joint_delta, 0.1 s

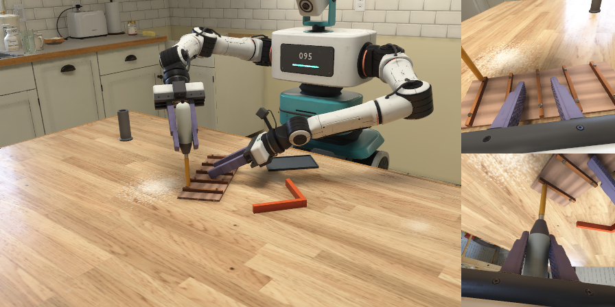R joints 104 9 -111 45 -47 45 151, 726 19 904, 44 57 -70, -79 61 -1, 35. L joints 81 38 -98 91 -71 16 -29, 592 -12 784, 41 -78 -47, -89 -46 0, 48. Torso joints 199. Base. Camera 1455 799 1275, -71 -62 -35, -65 76 -3

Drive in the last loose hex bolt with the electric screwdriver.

R492497502492502501494465 L501493488492494507504500
